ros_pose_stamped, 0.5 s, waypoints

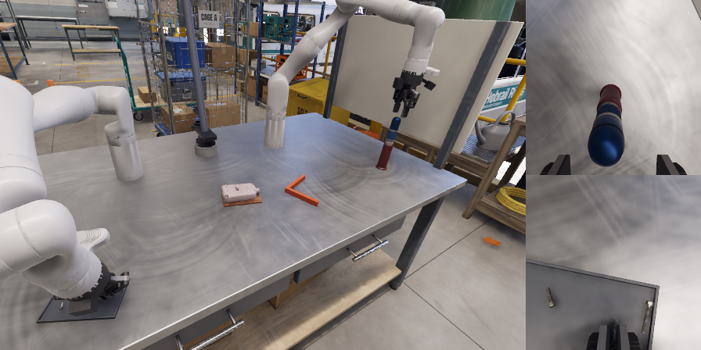R 592 -457 35, -41 11 -91, 25 97 0, 6. L 472 635 264, 0 0 -100, 87 -50 0, 63. Camera 1053 -381 554, -71 47 -52, 52 85 6
right_pose: {position: {x: 0.5918, y: -0.4572, z: 0.0353}, orientation: {x: -0.122, y: -0.969, z: -0.028, w: 0.215}}
right_gripper: {position: 0.0058}
left_pose: {position: {x: 0.4716, y: 0.6346, z: 0.2641}, orientation: {x: -0.866, y: -0.501, z: 0.001, w: 0.001}}
left_gripper: {position: 0.0625}

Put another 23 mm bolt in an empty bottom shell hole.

right_pose: {position: {x: 0.5926, y: -0.4593, z: 0.0385}, orientation: {x: -0.275, y: -0.937, z: -0.062, w: 0.207}}
right_gripper: {position: 0.0000}
left_pose: {position: {x: 0.4716, y: 0.6345, z: 0.2642}, orientation: {x: -0.866, y: -0.500, z: 0.001, w: 0.001}}
